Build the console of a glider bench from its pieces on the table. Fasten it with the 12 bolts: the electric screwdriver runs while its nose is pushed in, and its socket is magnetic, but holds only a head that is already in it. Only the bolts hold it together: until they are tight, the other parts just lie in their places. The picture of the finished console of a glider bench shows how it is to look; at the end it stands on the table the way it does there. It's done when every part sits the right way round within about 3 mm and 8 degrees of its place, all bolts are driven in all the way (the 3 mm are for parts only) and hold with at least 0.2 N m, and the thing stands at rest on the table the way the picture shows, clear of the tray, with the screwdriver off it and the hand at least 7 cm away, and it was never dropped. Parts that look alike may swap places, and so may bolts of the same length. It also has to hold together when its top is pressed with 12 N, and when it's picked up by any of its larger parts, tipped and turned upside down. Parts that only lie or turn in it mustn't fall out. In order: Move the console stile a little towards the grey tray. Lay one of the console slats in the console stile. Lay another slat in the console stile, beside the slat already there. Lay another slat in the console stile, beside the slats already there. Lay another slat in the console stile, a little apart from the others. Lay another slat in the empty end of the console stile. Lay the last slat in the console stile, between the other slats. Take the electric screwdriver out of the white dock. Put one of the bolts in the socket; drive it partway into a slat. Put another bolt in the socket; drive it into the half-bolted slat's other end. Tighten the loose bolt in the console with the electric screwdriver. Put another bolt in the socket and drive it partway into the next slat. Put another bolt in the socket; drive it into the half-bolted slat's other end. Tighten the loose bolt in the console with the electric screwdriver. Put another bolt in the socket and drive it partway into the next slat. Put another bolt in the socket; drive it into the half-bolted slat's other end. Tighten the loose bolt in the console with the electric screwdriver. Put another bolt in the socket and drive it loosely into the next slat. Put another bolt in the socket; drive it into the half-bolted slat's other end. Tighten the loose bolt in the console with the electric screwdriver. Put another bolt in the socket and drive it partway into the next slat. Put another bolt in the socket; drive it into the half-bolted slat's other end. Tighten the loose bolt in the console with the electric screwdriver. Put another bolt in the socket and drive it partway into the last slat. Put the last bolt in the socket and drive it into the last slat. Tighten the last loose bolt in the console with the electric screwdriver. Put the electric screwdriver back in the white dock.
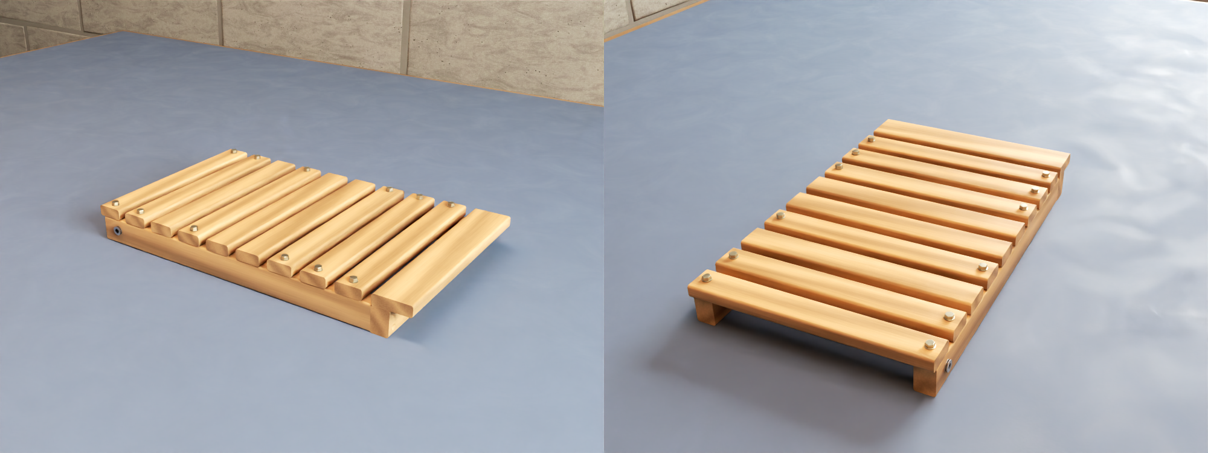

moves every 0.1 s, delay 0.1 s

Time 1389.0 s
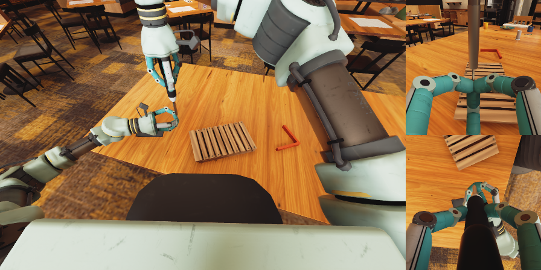C554 R471565348501600500437500423022t500483646i520513646m486508646e534521320 L473606347595510529530450419000t500507632i506496632m493496633e372596275

Rt502517491
Rt502517491
Rt502517491
Rt502517491
Rt502517491
Rt502517491
Rt502517491
Rt502517491
Rt502517491
Rt502517491
Rt502517491
Rt502517491
Rt502517491
Rt502517491
Rt502517491
Rt502517491
Rt502517491
Rt502517491
Rt502517491
Rt502517491
Rt502517491
Rt502517491
Rt502517491
Rt502517491
Rt502517491
Rt502517491
Rt502517491
Rt502517491
Rt502517491
Rt502517491
Rt502517491
Rt502517491
Rt502517491
Rt502517491
R505499501500499500500t502517491 L496501497i499500500m501501499
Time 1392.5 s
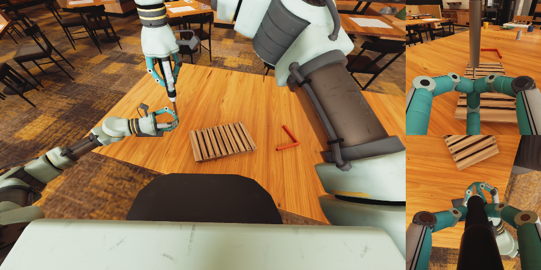C554 R471565348501600500437500423022t500483646i520513646m486508646e534521320 L473607348595510529530450419000t500507632i506496632m493496633e373596275

R513500507500498500500t502517491 L486506494t500503500i502499500m499499499
R522507515500496500500t502517491 L471511491498498506500t500506500i505497500m496498500
R531517524500494501500t502517491 L458513488493495516500t500506500i505497500m496498500
R536527528500492501500t502517491 L450514486489492526500
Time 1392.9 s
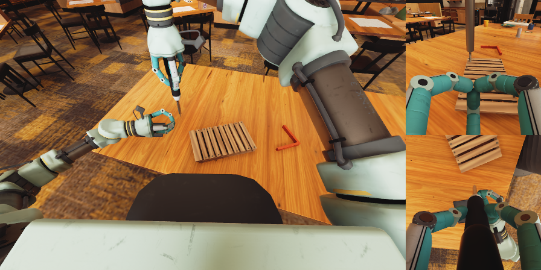C554 R478568354500600500441500420022t500483646i520513646m486508646e539523322 L463611345593520531537450422009t500513632i511494632m489494632e368592271

R538532530500492501500t502517491 L449515483486490532500m498499500
R535534527500493500500t502517491 L450517482485488534500
R528534521501495500500t502517491 L450518482485488535500
R521534514501496500500t502517491 L449518484484486534500
